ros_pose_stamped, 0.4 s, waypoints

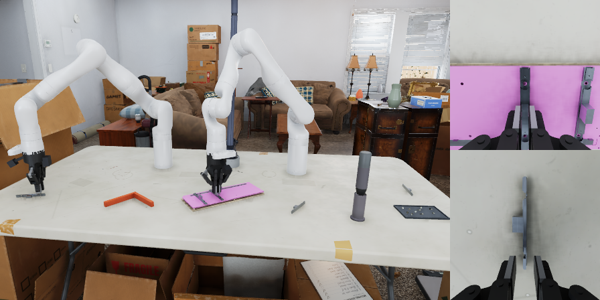R 484 -700 46, 0 0 -100, -96 -28 0, 20. L 419 0 49, 1 0 -100, 60 -80 1, 7. Camera 1583 190 542, -95 -13 -28, -13 99 0
right_pose: {position: {x: 0.4839, y: -0.6995, z: 0.0457}, orientation: {x: -0.800, y: 0.600, z: 0.001, w: 0.000}}
right_gripper: {position: 0.0200}
left_pose: {position: {x: 0.4187, y: -0.0003, z: 0.0488}, orientation: {x: 0.950, y: 0.313, z: 0.004, w: 0.002}}
left_gripper: {position: 0.0065}

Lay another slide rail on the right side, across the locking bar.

right_pose: {position: {x: 0.4840, y: -0.6991, z: 0.0267}, orientation: {x: -0.800, y: 0.600, z: 0.001, w: 0.000}}
left_pose: {position: {x: 0.4179, y: -0.0001, z: 0.0477}, orientation: {x: 0.950, y: 0.314, z: 0.003, w: 0.002}}
left_gripper: {position: 0.0000}
